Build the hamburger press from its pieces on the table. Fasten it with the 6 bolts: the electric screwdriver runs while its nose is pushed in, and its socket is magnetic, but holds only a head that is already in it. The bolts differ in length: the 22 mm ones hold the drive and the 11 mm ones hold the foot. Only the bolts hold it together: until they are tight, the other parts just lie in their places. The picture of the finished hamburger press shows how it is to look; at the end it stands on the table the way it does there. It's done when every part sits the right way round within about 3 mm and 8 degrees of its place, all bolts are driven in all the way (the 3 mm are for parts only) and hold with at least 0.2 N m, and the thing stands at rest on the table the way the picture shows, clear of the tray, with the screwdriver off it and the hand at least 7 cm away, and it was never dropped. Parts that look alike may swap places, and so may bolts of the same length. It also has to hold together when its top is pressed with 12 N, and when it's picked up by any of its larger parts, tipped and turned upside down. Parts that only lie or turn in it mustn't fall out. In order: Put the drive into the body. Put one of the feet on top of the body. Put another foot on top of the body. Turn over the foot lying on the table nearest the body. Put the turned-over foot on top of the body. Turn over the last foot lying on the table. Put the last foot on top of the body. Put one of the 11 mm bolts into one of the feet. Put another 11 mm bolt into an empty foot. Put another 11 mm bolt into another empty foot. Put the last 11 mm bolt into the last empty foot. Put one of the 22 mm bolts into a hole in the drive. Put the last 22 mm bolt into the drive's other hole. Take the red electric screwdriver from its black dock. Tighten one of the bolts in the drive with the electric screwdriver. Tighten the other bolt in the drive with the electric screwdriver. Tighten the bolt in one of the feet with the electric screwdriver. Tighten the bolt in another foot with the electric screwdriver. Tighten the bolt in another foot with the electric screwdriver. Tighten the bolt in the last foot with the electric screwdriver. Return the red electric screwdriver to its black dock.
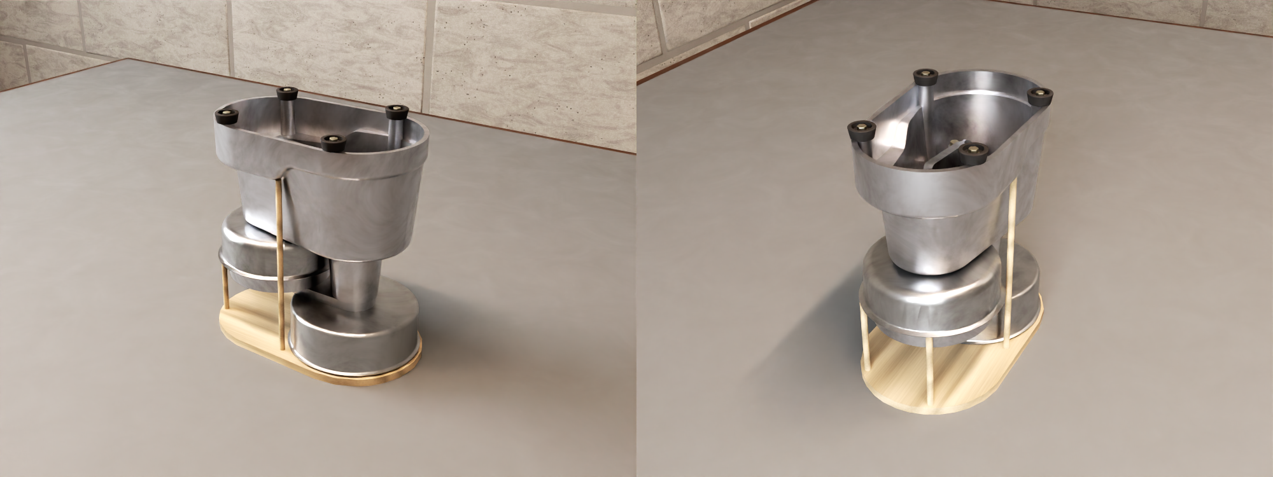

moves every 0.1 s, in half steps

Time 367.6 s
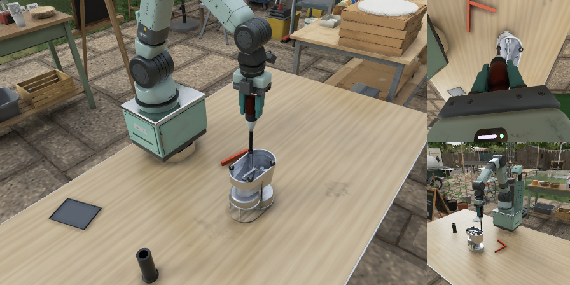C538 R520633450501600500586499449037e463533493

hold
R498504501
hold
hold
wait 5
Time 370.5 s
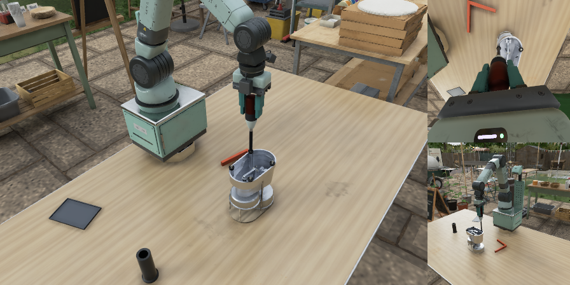C538 R519632450501600500586499449037e463533493

R500502500
R498504501
R498506501
R498508501
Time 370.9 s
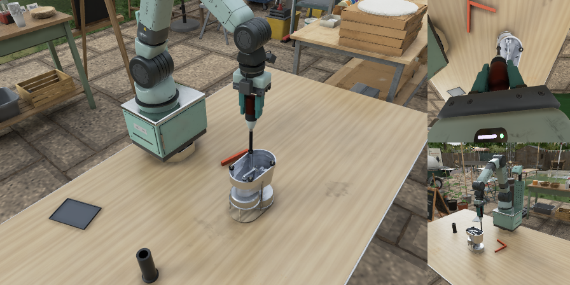C538 R519633450501600500586499449037e463533493

R498510501
hold
R498508501
hold
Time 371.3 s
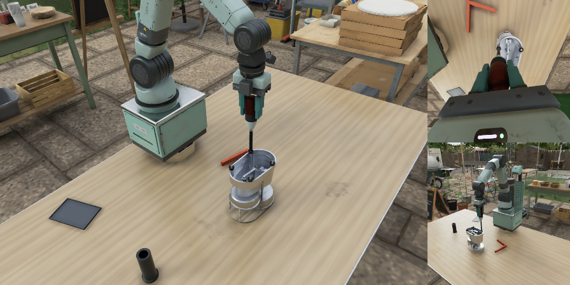C538 R519633450501600500586499449037e463533493

hold
hold
R500508500
hold
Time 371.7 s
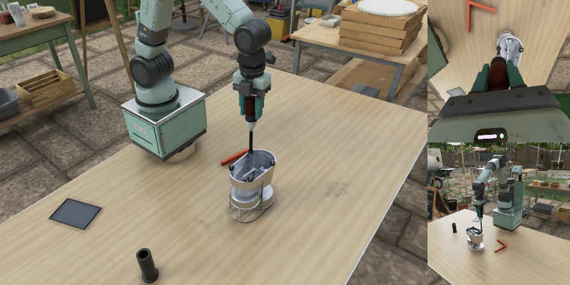C538 R520633450501600500586500449037e464533493

hold
hold
hold
hold
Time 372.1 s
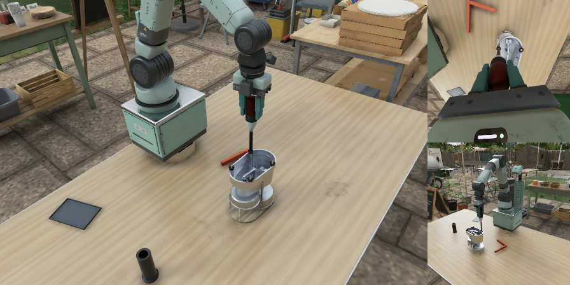C538 R520633450500600500586500449037e464533493

R498508501
hold
hold
hold
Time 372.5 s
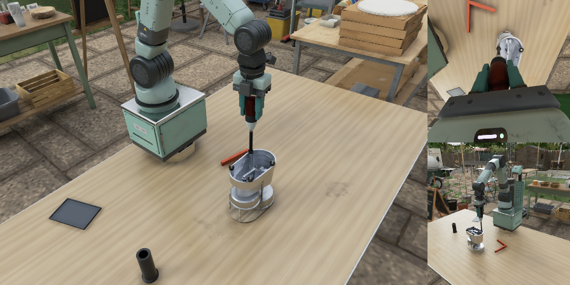C538 R520634450501600500586499449037e464533493

hold
hold
R498508501
hold
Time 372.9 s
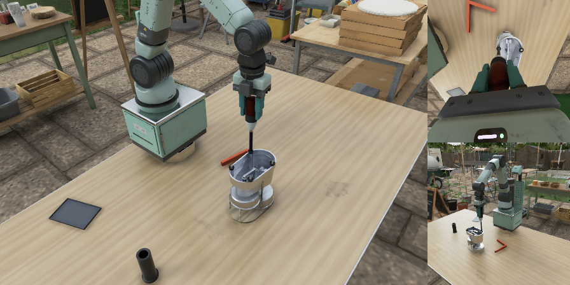C538 R520634450501600500586499449037e464533493

hold
hold
R498508501
hold
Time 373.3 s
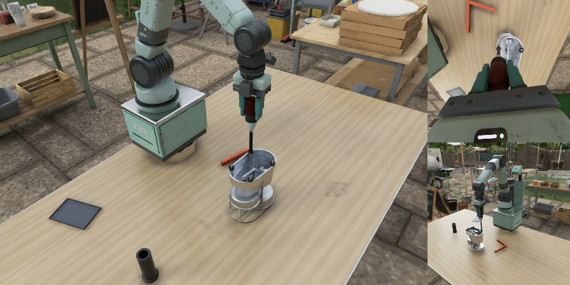C538 R520634450501600500586499449037e464533493

hold
hold
hold
hold
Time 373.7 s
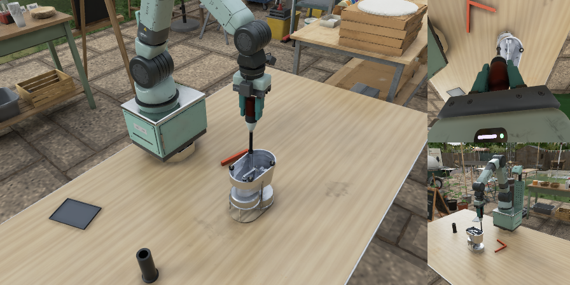C538 R520634450501600500586499449037e464533493

hold
R498508501
hold
hold
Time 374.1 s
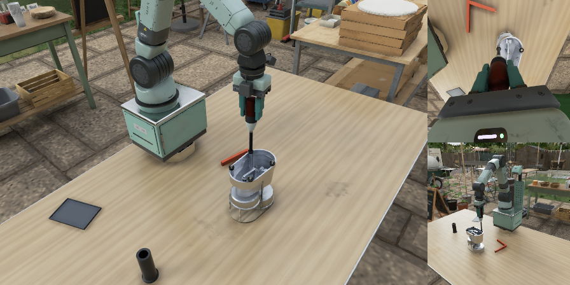C538 R520634450501600500586499449037e464533493

hold
hold
hold
hold
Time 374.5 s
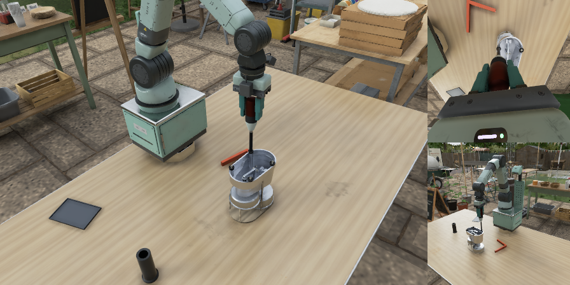C538 R520634450501600500586499449037e464533493

hold
hold
hold
hold
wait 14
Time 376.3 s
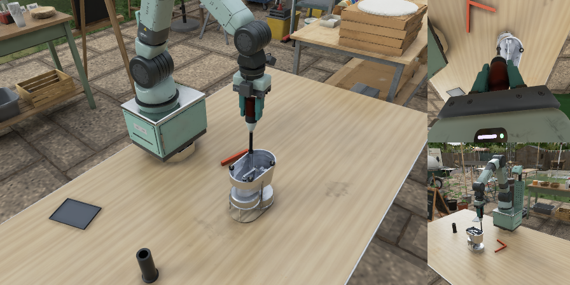C538 R520634450501600500586499449037e464533493

hold
hold
hold
hold
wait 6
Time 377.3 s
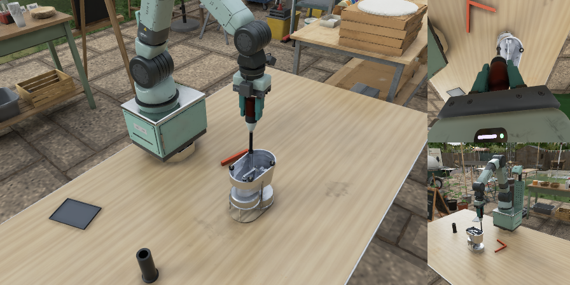C538 R520634450501600500586499449037e464533493

hold
hold
hold
hold
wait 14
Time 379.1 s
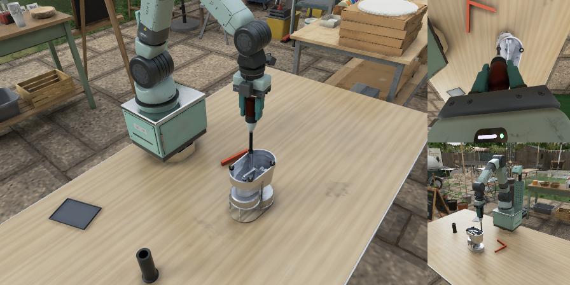C538 R520634450501600500586499449037e464533493

R498504501
R500494500
R500486500
R500478500
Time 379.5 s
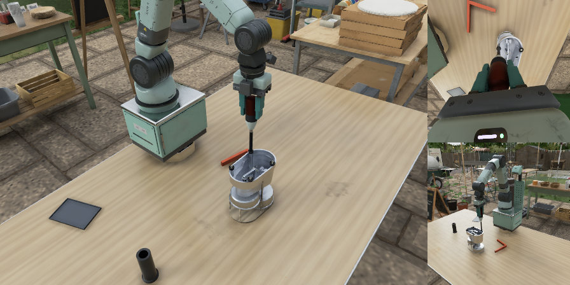C538 R520633450500600500586500448037e464533493

R504470498
R511476491
R522488480
R541496460
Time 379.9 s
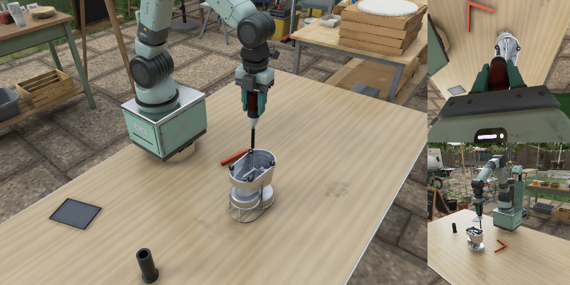C538 R522629448500600500586500449037e464534493

R555498447
R555500445
R545502454
R532504468
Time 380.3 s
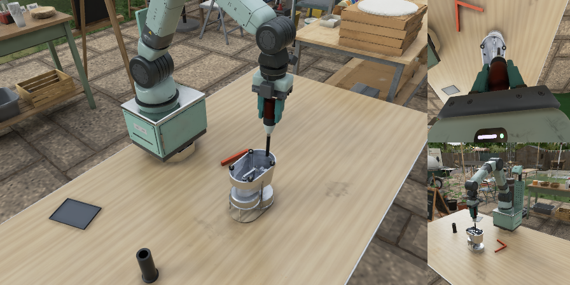C538 R531629438500600500586500448037e474539485

R520506480
hold
hold
hold
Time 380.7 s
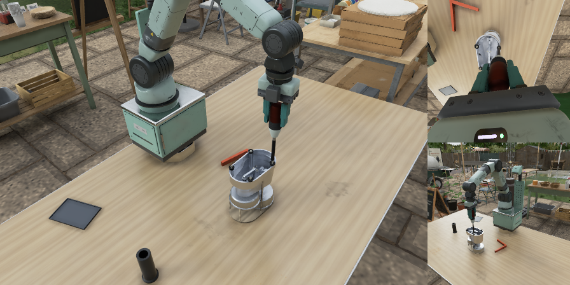C538 R535630435500600500586500449037e477541483

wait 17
R502498499
R502500499
R502502499
R502502499
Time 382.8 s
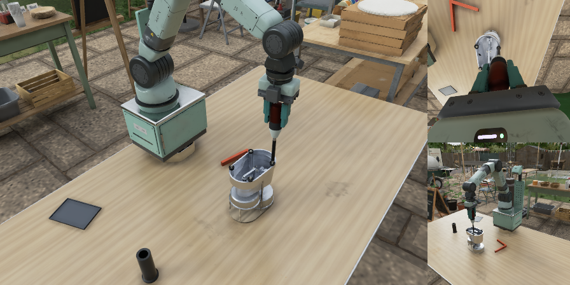C538 R535631435500600500586500449037e477541483

R501502502
R500502500
R500502500
hold
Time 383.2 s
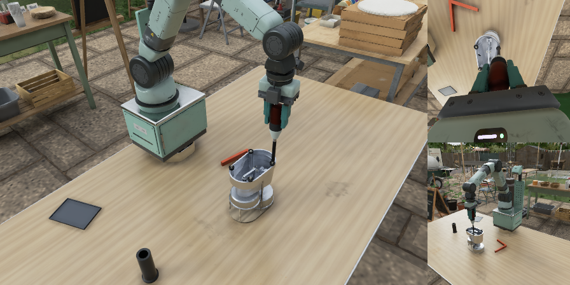C538 R535631435500600500586500449037e477541483

R498500501
R498502501
hold
hold
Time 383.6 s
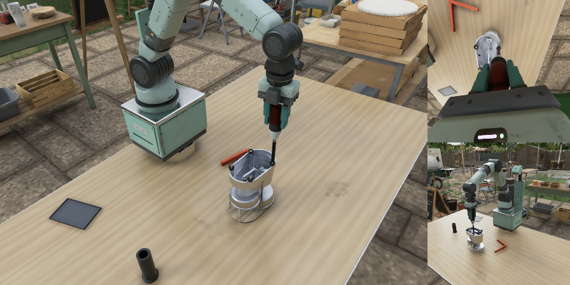C538 R535632435500600500586500449037e477541483

hold
R499502498
hold
R499502498500500500500
R500502500
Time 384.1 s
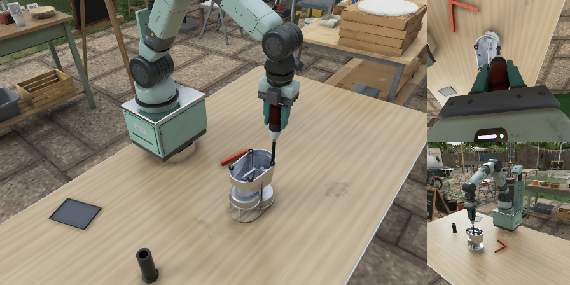C538 R535632435500600500586500449037e477541483

hold
hold
hold
hold
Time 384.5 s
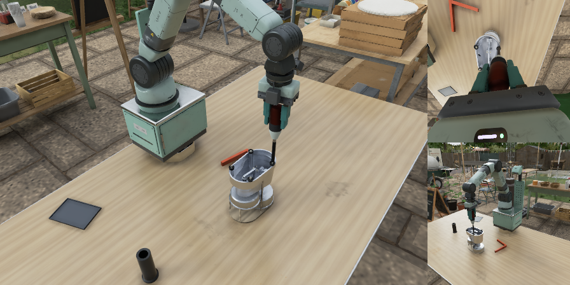C538 R535632435500600500586500449037e477541483

hold
hold
hold
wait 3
R499502498
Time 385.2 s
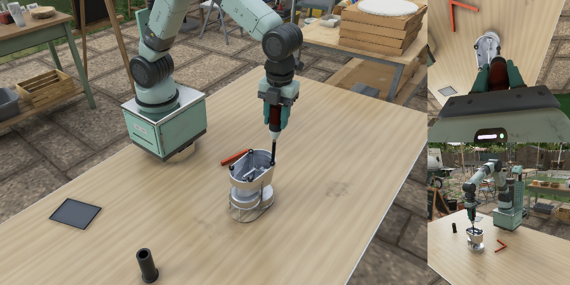C538 R535632435500600500586500449037e477541483

R498504496
hold
R497506499
hold
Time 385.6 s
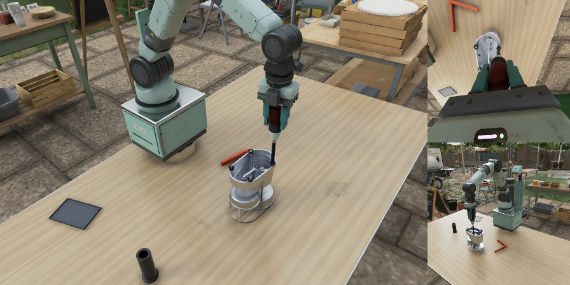C538 R535632434501600501586500449037e477542482

R498504501
R500506500
hold
hold
hold
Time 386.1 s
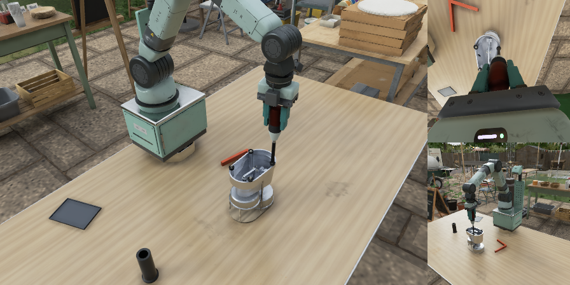C538 R535633434500600500586500449037e477542482

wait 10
R500502500
R500500500
R500496500
R500496500
R501498497
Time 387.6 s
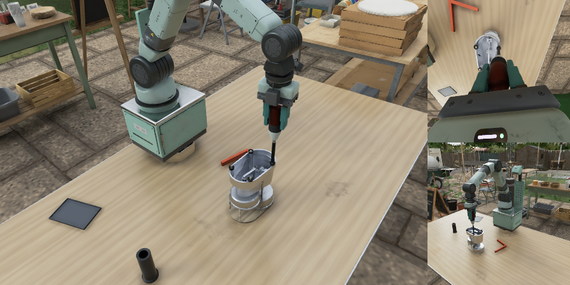C538 R535632434500600500586500449037e477541483

R503498497
R502500499
R498500505
R496500502
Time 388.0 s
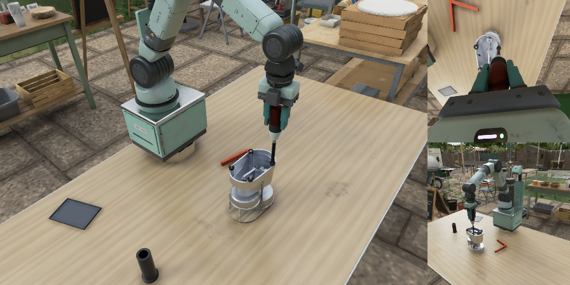C538 R535632434500600501586500449037e477542483

R498500496
R500500496
R504500500
R501500502
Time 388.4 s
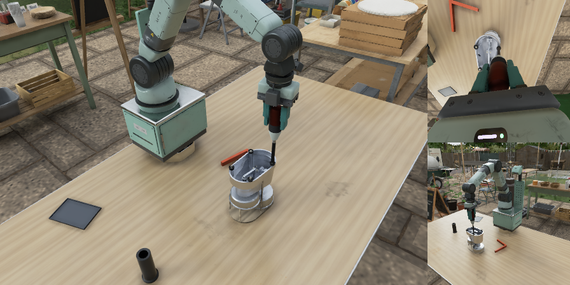C538 R535632434500600501586500449037e478542482

R496500502
R497500499
hold
R502502499
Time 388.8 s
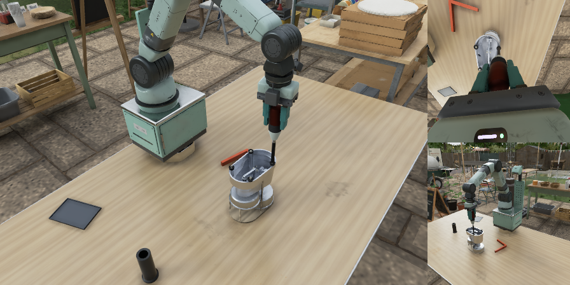C538 R535632434500600500586500449037e477541483

R500504500
R500506500
R498508501
R500508500
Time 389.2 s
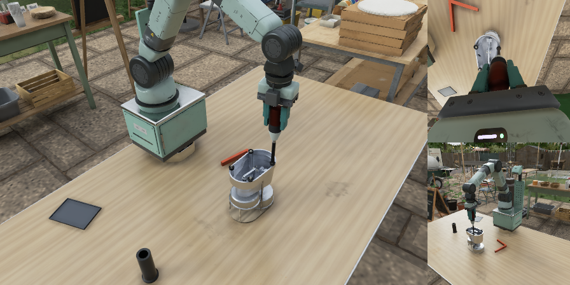C538 R535633434500600500586500449037e477542482

R500510500
hold
hold
hold
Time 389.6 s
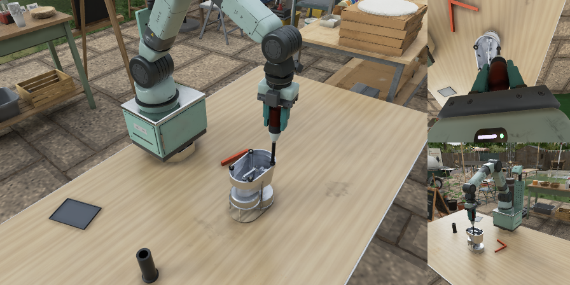C538 R535633434500600500586500449037e478542482

hold
hold
R499508498
hold
